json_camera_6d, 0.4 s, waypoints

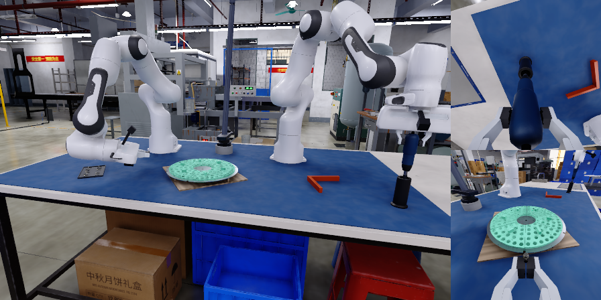R -321 17 1045, 95 11 29, 26 24 -93, 2. L 577 -27 796, -1 97 25, -90 -12 41, 37. Camera 380, 1 -97 -24
{"right": {"position": [-0.321, 0.017, 1.045], "rotation": [0.174, -0.964, -0.203, 0.258, 0.243, -0.935], "gripper": 0.002}, "left": {"position": [0.577, -0.027, 0.796], "rotation": [-0.426, 0.225, -0.876, -0.905, -0.120, 0.409], "gripper": 0.037}}

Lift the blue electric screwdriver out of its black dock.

{"right": {"position": [-0.320, 0.017, 1.045], "rotation": [0.174, -0.964, -0.203, 0.258, 0.243, -0.935], "gripper": 0.000}, "left": {"position": [0.578, -0.088, 0.780], "rotation": [-0.424, 0.225, -0.877, -0.905, -0.119, 0.407], "gripper": 0.027}}
